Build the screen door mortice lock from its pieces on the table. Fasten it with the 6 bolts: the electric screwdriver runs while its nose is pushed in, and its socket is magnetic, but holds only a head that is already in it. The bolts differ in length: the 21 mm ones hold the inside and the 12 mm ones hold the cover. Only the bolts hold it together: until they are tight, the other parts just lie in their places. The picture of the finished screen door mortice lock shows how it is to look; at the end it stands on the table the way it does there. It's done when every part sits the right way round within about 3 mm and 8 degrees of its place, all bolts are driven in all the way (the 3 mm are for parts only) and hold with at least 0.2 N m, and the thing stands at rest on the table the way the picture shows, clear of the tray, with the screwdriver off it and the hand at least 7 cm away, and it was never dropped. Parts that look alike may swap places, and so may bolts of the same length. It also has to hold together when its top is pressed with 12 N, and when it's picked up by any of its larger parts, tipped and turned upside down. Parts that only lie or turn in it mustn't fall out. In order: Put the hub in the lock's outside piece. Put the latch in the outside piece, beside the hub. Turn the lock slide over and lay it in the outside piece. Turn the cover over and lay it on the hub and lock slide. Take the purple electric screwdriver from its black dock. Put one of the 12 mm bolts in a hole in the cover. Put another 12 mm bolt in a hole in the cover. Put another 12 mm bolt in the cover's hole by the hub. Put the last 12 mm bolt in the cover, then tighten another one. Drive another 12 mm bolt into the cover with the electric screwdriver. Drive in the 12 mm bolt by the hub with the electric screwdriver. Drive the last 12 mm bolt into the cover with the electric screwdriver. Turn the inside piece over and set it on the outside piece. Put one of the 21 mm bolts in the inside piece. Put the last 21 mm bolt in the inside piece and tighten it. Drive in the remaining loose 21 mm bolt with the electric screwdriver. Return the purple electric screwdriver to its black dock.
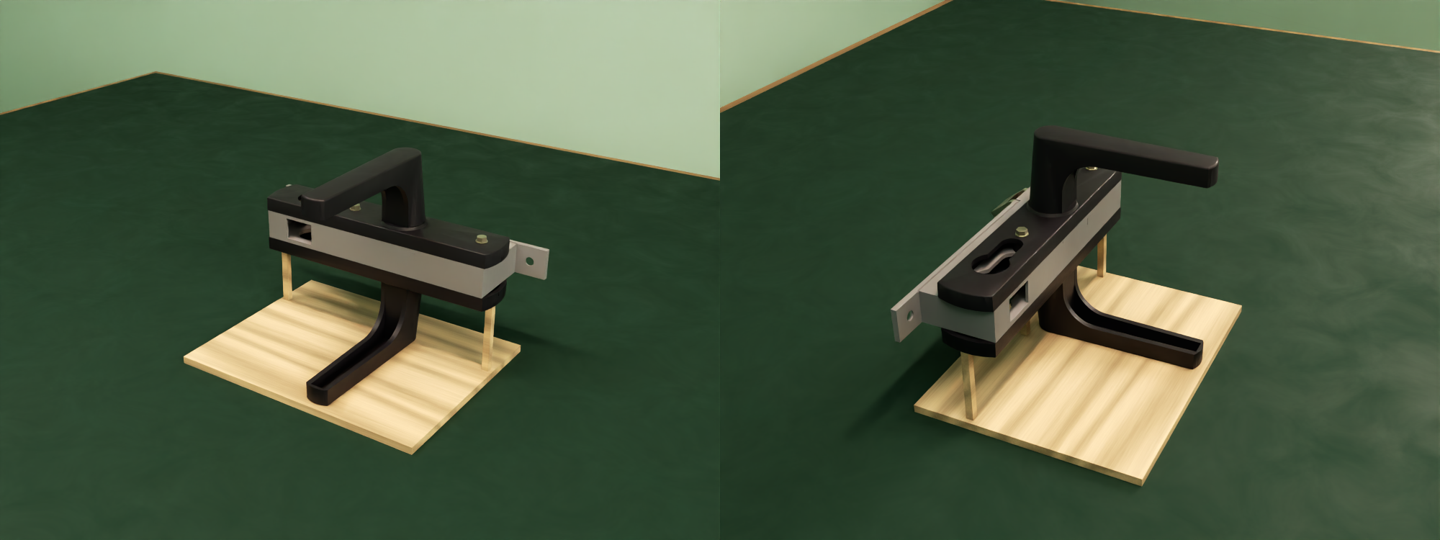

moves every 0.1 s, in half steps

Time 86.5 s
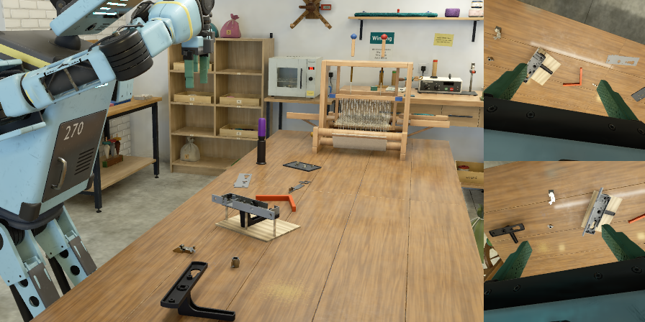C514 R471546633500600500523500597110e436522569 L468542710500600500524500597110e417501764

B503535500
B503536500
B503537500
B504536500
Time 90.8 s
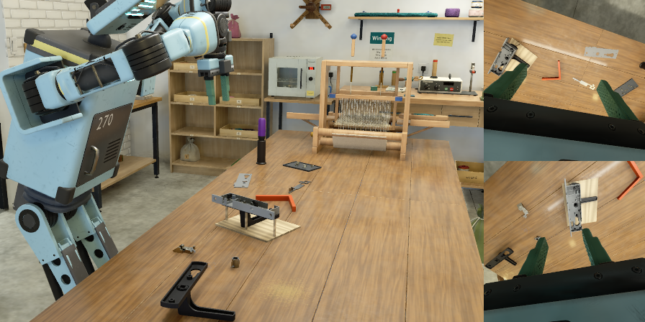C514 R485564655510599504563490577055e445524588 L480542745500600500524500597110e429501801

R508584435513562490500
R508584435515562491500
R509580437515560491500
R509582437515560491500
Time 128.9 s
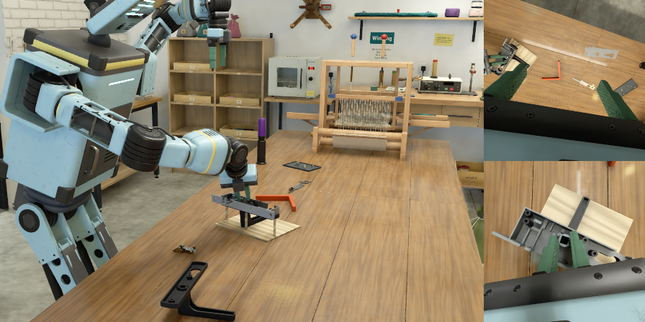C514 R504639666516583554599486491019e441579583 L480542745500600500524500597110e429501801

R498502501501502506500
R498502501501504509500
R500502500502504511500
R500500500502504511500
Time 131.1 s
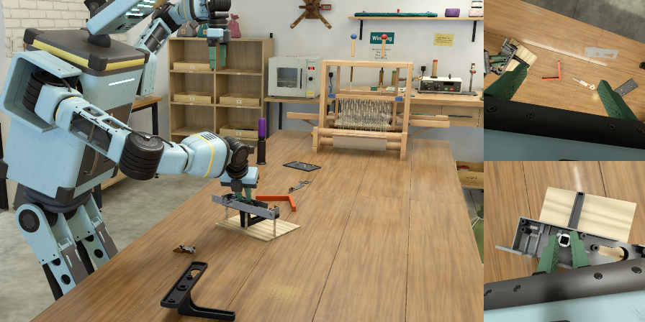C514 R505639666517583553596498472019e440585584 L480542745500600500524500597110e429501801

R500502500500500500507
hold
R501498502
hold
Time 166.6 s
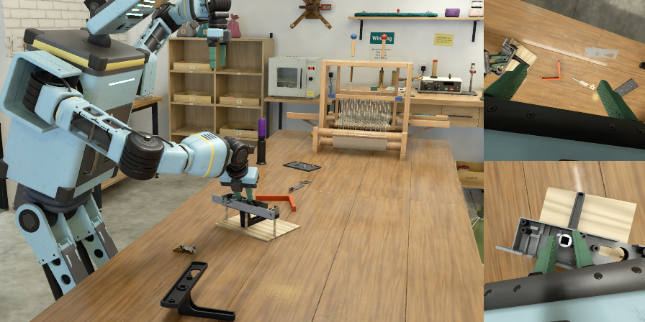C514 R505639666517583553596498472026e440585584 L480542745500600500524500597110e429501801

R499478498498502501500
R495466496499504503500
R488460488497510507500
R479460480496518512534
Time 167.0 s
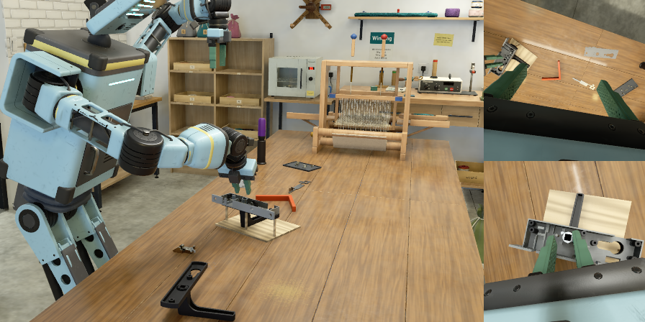C514 R503631664517584551594501467026e440581582 L480542745500600500524500597110e429501801

R467468468493530520500
R457480456493540527500
R449494449491548531500
R443504443489554532500
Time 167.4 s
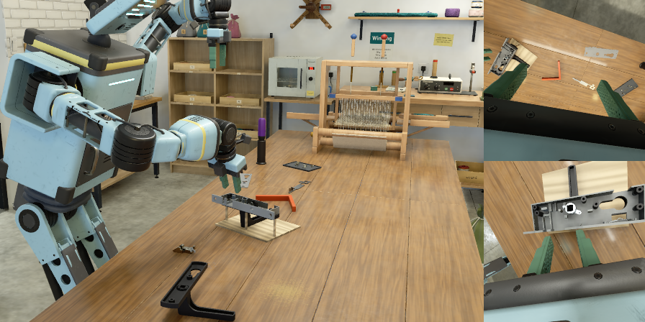C514 R495628656514589543581514443037e437577574 L480542745500600500524500597110e429501801

R440514443488558530500
R439518441487558529500
R440522443486558527500
R440524443485560525500
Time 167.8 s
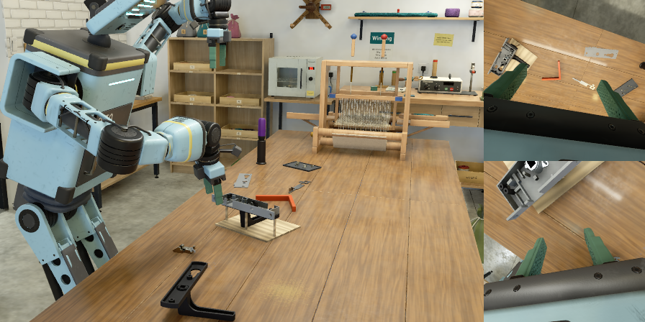C514 R480632642510596527540521411060e431576565 L480542745500600500524500597110e429501801

R440526443486562523500
R440530443485562521500
R440534443482562517500
R440538443483562515500e470508476
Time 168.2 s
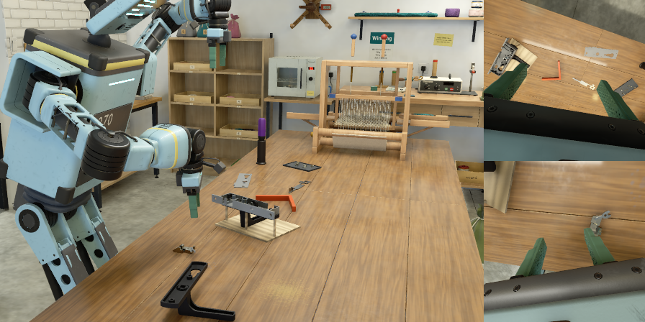C514 R467639630505599512493512401060e424578559 L480542745500600500524500597110e429501801

R448538447484558512500
R454536455486548511500
R466526467488536507500
R478518478493524504500
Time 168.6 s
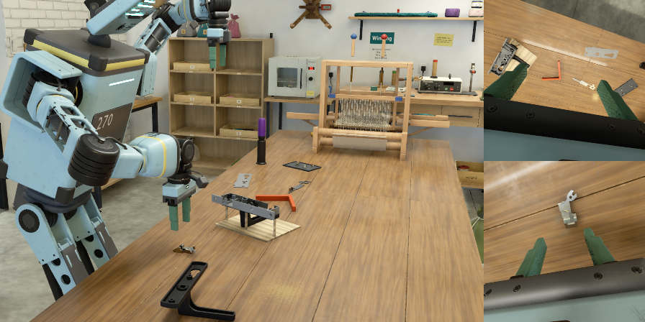C514 R458645621501600502461502408060e418580555 L480542745500600500524500597110e429501801

R488510488497514502500
R493506492497506502500
R496502498498502501500
hold
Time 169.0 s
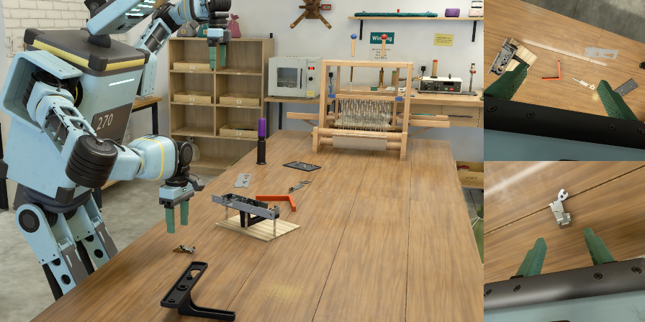C514 R457646620500600500457500410060e417581555 L480542745500600500524500597110e429501801

R500500500
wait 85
R500502500500500500476
R500510500500498500500
R499518498
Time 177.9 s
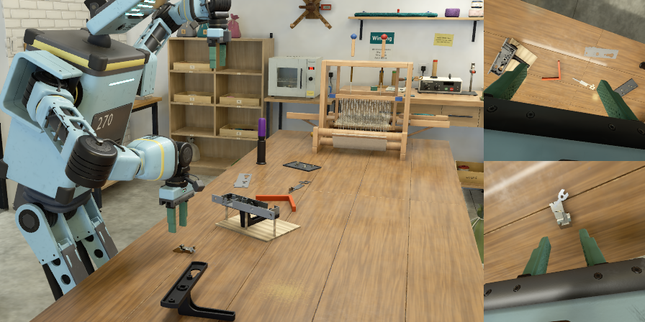C514 R457647620500600500457500410039e417581555 L480542745500600500524500597110e429501801

R501530497502496499500
R502538496502496499500
R501544497502496499500
R499544498500496500500
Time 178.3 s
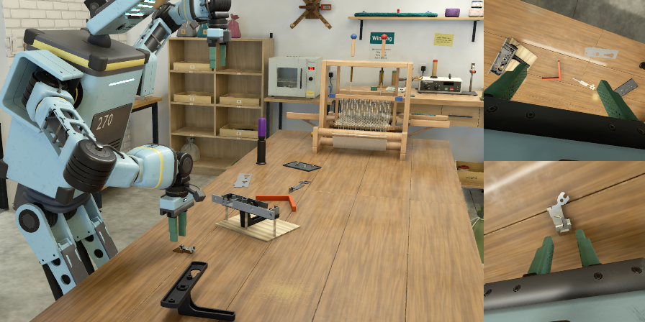C514 R457655619501600501460501408036e416585555 L480542745500600500524500597110e429501801

R497538499500496500500
R500526500
R501516502
R501508502
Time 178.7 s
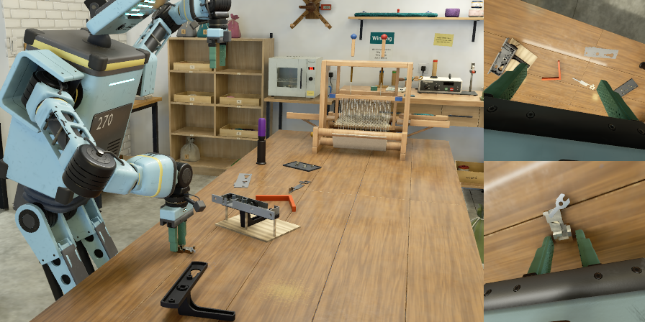C514 R457661619500600501461501408036e415587556 L480542745500600500524500597110e429501801

hold
hold
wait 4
R500502500
hold
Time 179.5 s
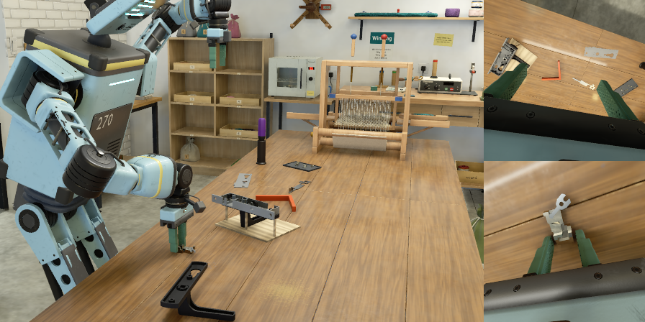C514 R457662619501600501461501408036e415587557 L480542745500600500524500597110e429501801

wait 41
R500502500
R500506500e503496501
R500508500
R500506500
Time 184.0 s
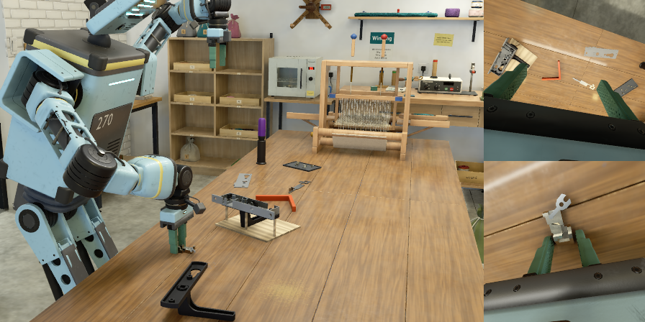C514 R457663619501600501461501408036e415587557 L480542745500600500524500597110e429501801

R500506500
hold
R500500500
hold
hold
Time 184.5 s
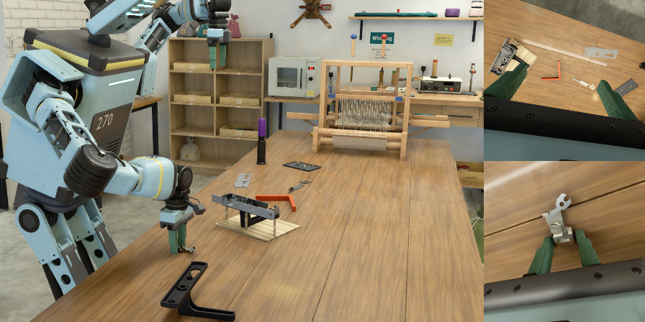C514 R457663619501600501461501408036e416587557 L480542745500600500524500597110e429501801

hold
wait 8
R499498498500502500464
hold
hold
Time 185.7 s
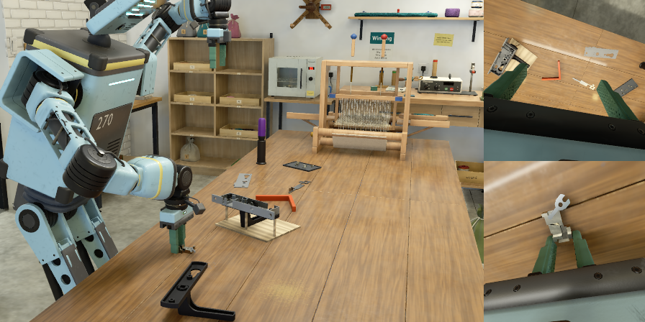C514 R457663619501600501461501408026e415587557 L480542745500600500524500597110e429501801

hold
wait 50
R500498500
R500494500
R502486499
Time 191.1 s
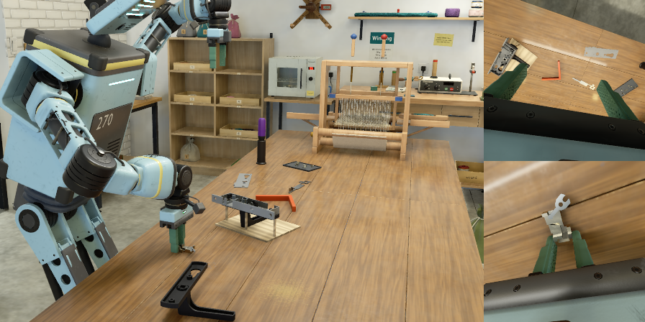C514 R457662619501600501461501408026e415587557 L480542745500600500524500597110e429501801

R503474501500498500500
R505462504500494500500
R512450516500486500500
R522442529500476500500
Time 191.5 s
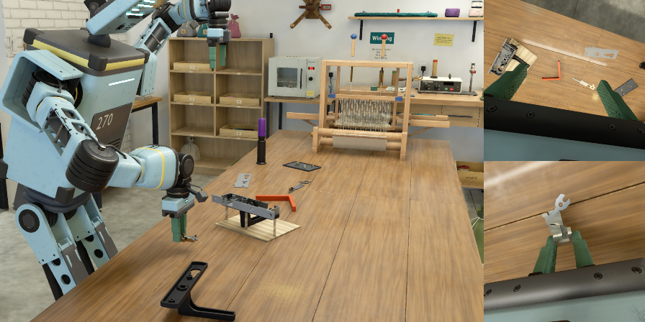C514 R459653621501600501468502405026e417584556 L480542745500600500524500597110e429501801

R536440544500464500500
R543444553500454500500
R551450563498446501500
R554456568500442500500
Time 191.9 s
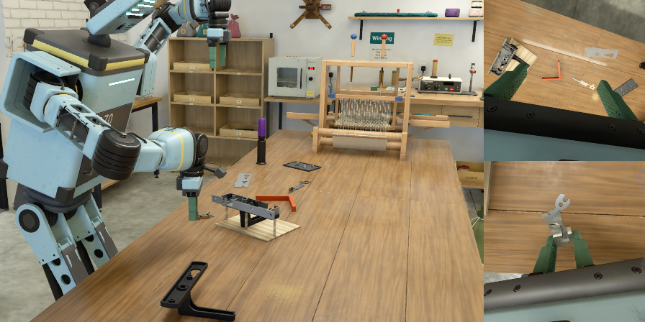C514 R469641633500600501503501400026e429579564 L480542745500600500524500597110e429501801

R556462571500438500500e565472566
R558470570499438498500
R559478572499438498500
R558486570499438498500
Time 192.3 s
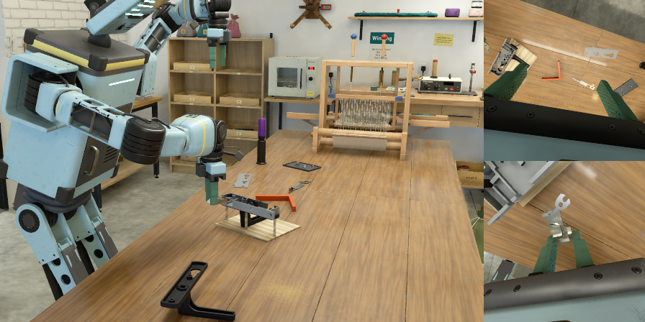C514 R481636649500600500548500412026e442574580 L480542745500600500524500597110e429501801

R552492564502444499500
R543496553502454499500
R530498538501468497500
R519500524499480498500
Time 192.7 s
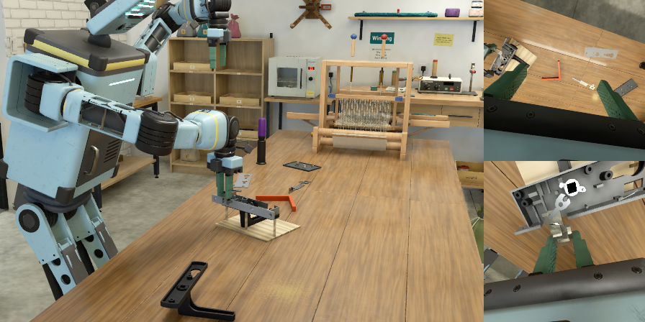C514 R489635659500600500572500430026e448572593 L480542745500600500524500597110e429501801

R510502513500488500500
R507502508
R504502502500498500500
hold
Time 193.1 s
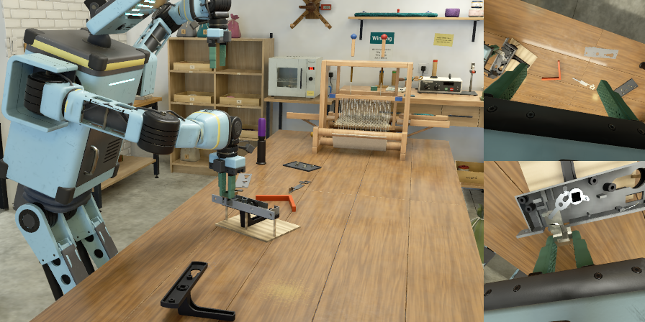C514 R491635660500600500575500434026e449572596 L480542745500600500524500597110e429501801

hold
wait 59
R500502500
R500504500
R499506503502500499500
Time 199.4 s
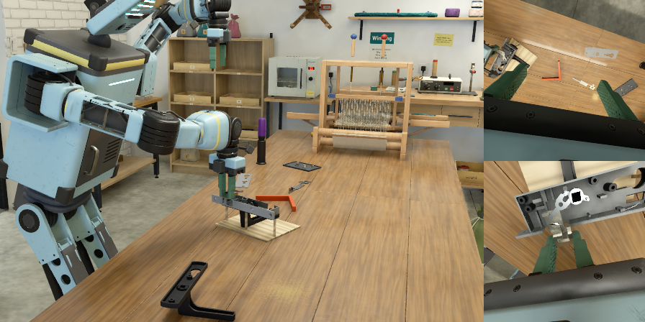C514 R491636660500600500575500433026e449572596 L480542745500600500524500597110e429501801

R499508503
R500508500
hold
R500502500
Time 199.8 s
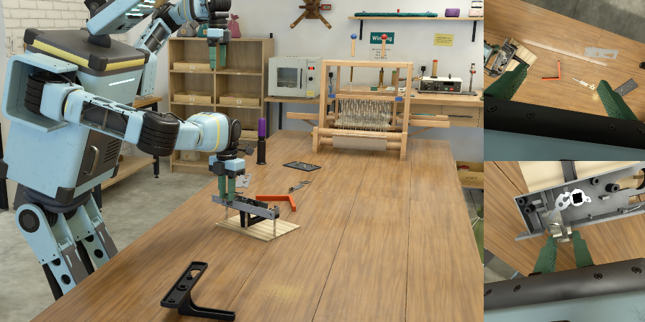C514 R491637660500600501575500433026e449573596 L480542745500600500524500597110e429501801

R500500500499500498500
R500500500
hold
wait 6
R500502500
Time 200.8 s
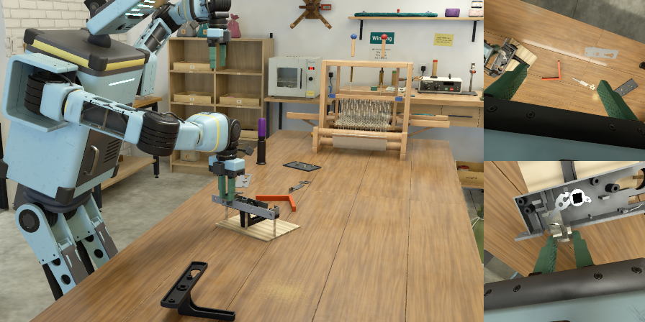C514 R491637660501600500575499433026e449573596 L480542745500600500524500597110e429501801

R500504500
R500506500
R500508500
R500508500
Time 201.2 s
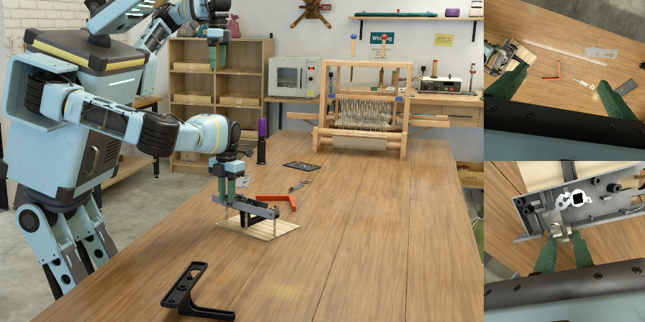C514 R491639660501600500575499433026e449574596 L480542745500600500524500597110e429501801

R501508502
R500508500
R499508498
R499508498
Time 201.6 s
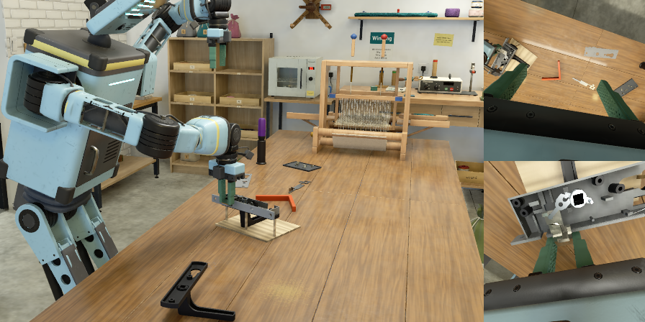C514 R491641660501600500575499434026e448575596 L480542745500600500524500597110e429501801

R500508500
R500508500
R500506500
R500508500
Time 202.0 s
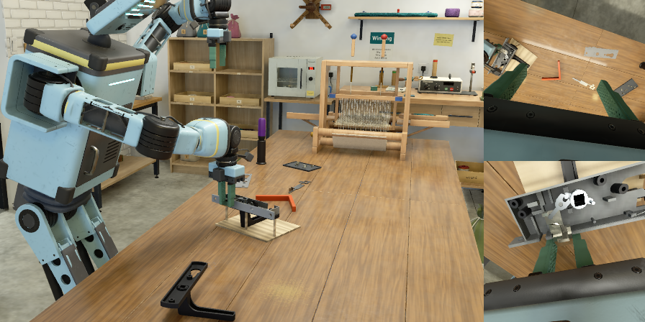C514 R491642660501600500575499434026e448576596 L480542745500600500524500597110e429501801

R500508500
R500508500
R500500500
hold
hold
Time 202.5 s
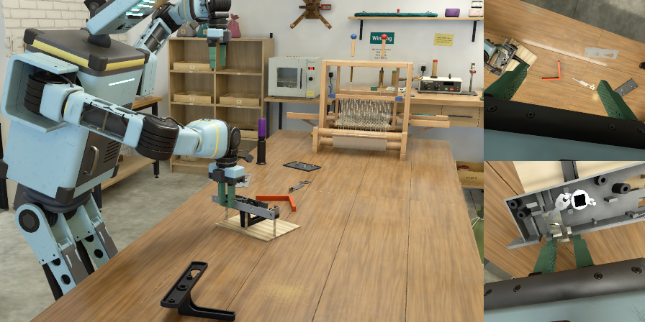C514 R491643660501600500575500433026e448576597 L480543745500600500524500597110e429501801

hold
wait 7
R500500500500500500514
R500500500500500500508
hold
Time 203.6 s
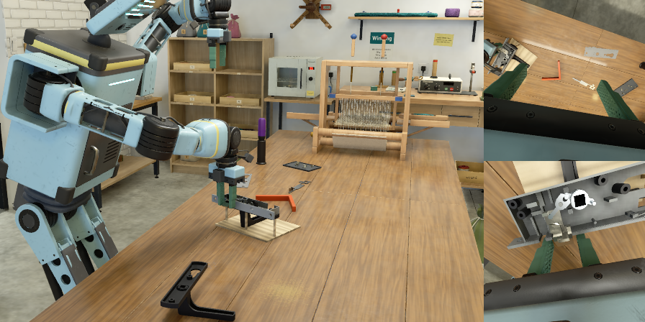C514 R491643660501600500575499433039e448576597 L480542745500600500524500597110e429501801

hold
hold
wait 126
R500494500
R500486500
